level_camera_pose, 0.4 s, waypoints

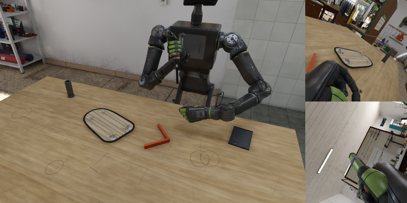R 135 292 960, 33 -47 -82, -94 -20 -26, 0, tips 66 95 80, 21 32 67, 6 29 60, -11 27 59, -29 44 73. L 156 616 903, -48 36 80, 87 7 49, 0, tips 18 -40 105, 19 -53 107, 7 -44 66, -10 -41 59, -22 -41 54. Base. Camera 728, 0 54 84, 100 0 0
R534573490533453418406480474000t500500500i500500500m500500500r500500500l500500500 L539654476452536580587507549000t500500500i500500500m500500500r500500500l500500500 B500500500

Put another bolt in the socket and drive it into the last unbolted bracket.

R541574494536453420407478471000t498500501i500501496m500503499r499503496l500500499 Lt500498499i500501499m500499500l501500499
